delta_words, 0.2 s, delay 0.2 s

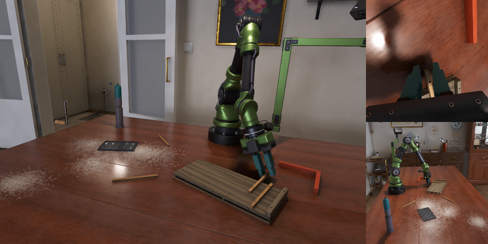R 281 342 642, 33 90 -29, 69 -44 -58, 23. Camera 371, 1 27 96, 100 -3 0

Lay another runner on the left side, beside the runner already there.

R left 4 up 6 near 8 tipaway 13 tipleft 15
